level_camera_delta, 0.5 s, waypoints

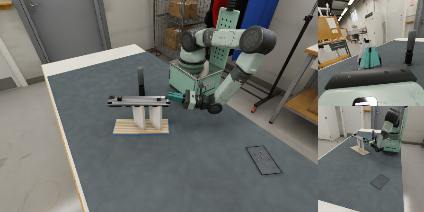R 57 515 687, -98 -15 12, 12 -4 99, 6. Camera 1482, 0 65 76, 100 0 0

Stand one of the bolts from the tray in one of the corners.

R500502498501500500494
